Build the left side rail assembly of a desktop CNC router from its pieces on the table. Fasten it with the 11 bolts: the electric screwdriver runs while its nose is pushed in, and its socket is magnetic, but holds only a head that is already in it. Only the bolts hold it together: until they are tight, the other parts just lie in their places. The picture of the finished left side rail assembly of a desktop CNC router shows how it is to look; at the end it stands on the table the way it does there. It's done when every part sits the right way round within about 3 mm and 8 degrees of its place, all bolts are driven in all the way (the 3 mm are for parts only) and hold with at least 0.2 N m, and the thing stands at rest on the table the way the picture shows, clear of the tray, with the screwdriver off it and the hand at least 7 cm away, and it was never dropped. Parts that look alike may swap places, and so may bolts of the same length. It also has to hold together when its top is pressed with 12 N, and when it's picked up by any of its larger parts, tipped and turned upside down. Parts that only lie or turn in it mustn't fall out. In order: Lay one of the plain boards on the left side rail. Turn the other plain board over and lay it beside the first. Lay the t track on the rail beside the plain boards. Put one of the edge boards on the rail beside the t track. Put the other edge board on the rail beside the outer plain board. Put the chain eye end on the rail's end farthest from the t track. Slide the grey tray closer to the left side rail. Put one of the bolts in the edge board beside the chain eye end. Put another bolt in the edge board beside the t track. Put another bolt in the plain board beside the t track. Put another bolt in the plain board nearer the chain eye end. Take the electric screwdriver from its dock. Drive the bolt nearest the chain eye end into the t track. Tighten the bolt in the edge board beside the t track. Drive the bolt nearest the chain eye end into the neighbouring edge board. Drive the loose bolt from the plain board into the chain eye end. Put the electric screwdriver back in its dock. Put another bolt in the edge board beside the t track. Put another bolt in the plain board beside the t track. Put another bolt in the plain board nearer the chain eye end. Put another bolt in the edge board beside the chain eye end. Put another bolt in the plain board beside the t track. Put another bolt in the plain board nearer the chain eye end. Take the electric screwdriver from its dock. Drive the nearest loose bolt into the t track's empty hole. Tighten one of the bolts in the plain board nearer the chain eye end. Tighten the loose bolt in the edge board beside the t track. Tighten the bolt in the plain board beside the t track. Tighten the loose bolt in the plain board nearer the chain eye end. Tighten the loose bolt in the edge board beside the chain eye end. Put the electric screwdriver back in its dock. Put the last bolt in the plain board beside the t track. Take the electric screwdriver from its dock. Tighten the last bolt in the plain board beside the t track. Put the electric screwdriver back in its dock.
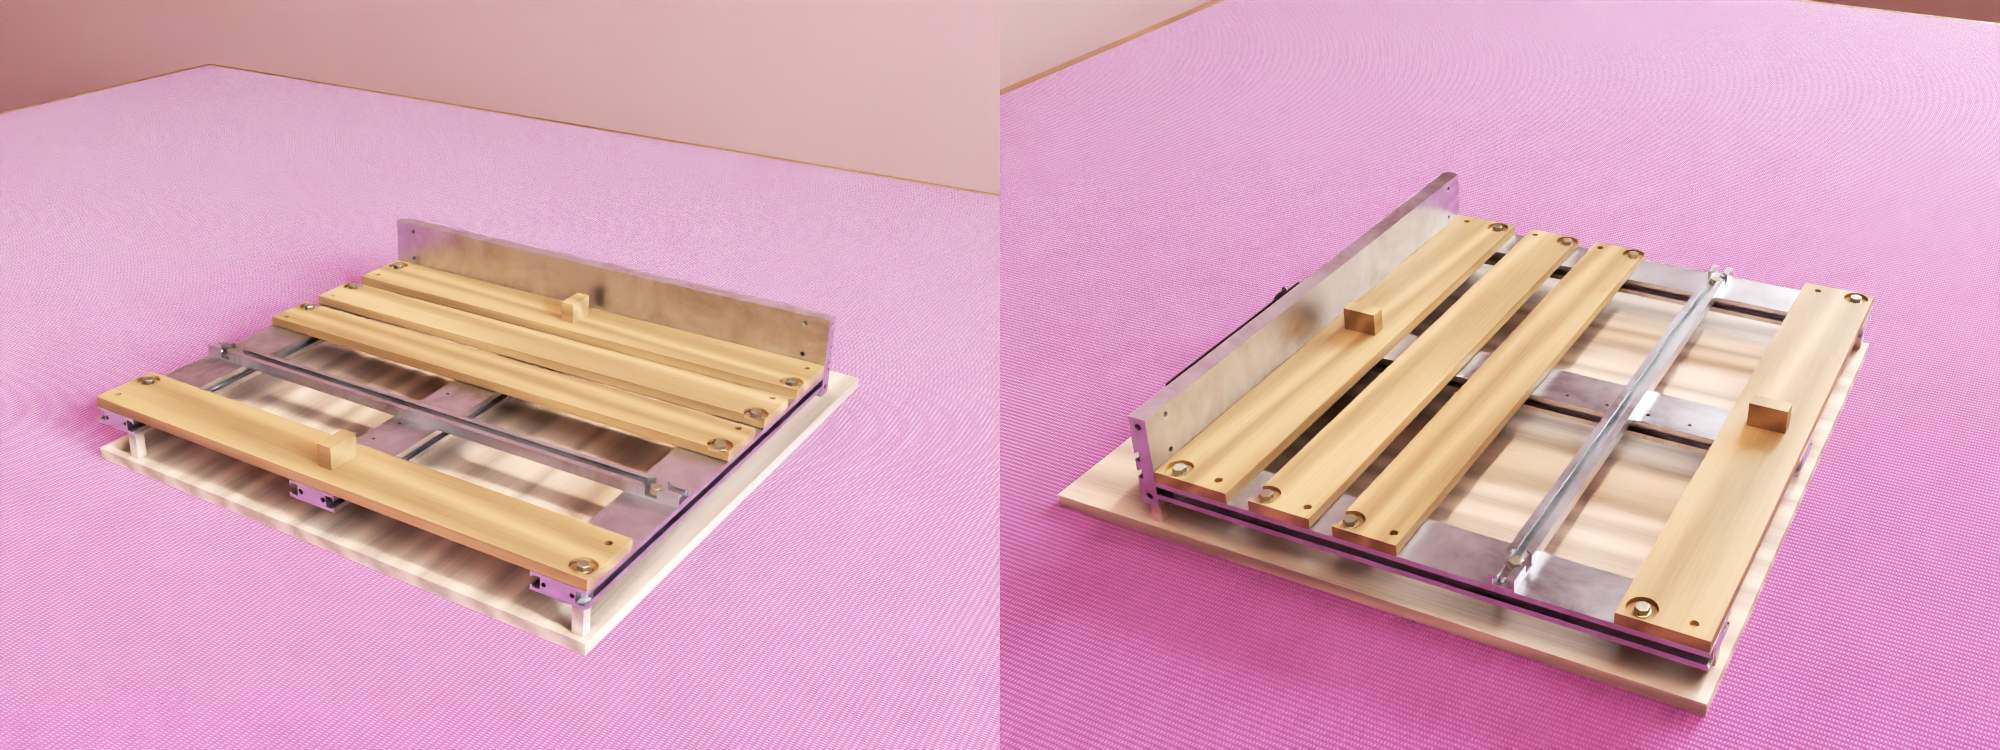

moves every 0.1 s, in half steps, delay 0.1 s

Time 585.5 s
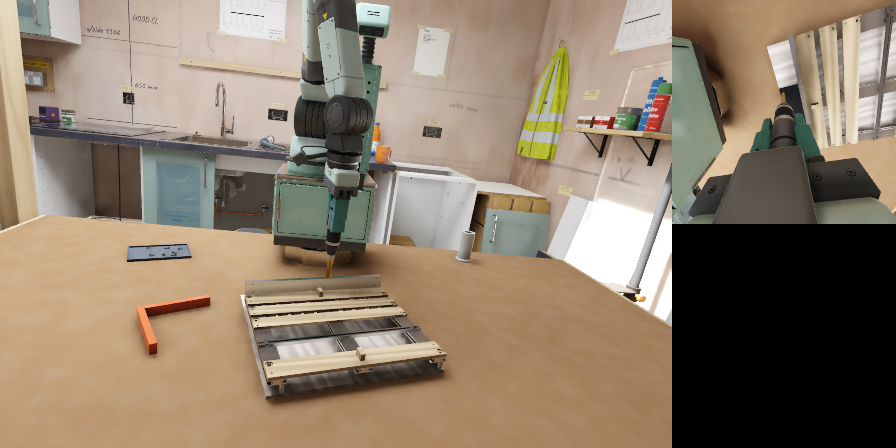C516 R505559449499600507526507404031e485425468

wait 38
R500492500
R502474499
R511456496500502500500
R533442492500510500500
R560442490500518500500
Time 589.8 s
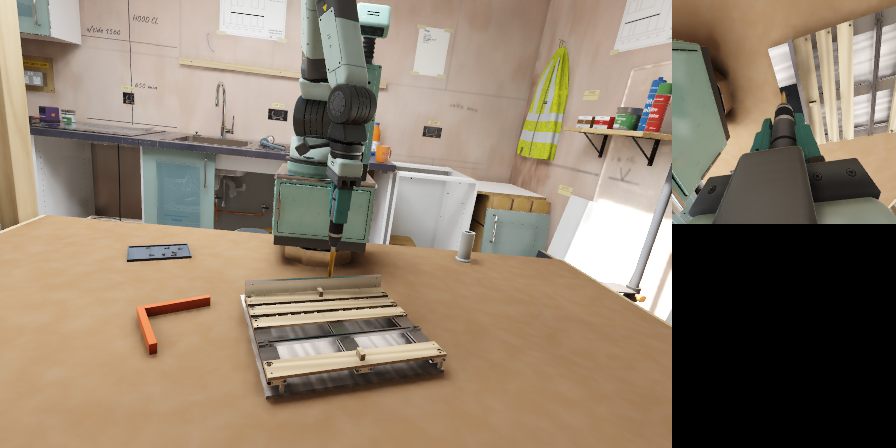C516 R507553449499600507525507403031e484423473

R584454487500526500500
R600470484500530500500
R608482484498532499500
R611488487498534499500
R610490496499536498500
